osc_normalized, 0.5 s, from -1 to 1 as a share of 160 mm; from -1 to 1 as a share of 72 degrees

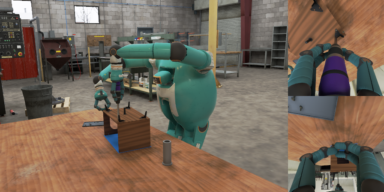R 443 -285 868, 10 55 -83, -98 20 1, 0, tips 0 -5 128, 12 5 129, -12 4 129. L 536 140 1043, 2 -2 -100, 77 64 0, 21, tips 0 19 144, 12 -20 146, -12 -17 146. Base. Camera 1099 1338 1319, -51 -84 -20, -85 52 -3

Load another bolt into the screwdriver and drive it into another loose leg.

[-0.091, 0.190, 0.145, 0.169, -0.439, 0.407, 1.00, 0.000, 0.000, 0.000, 0.000, 0.000, 0.000, 0.000, 0.000, 0.000, 0.001, 0.000, -0.003, -0.001, 0.004, 0.005, 0.90, 0.000, 0.000, 0.000, 0.000, 0.000, 0.000, 0.000, 0.000, 0.000, 0.000, 0.000, 0.000]
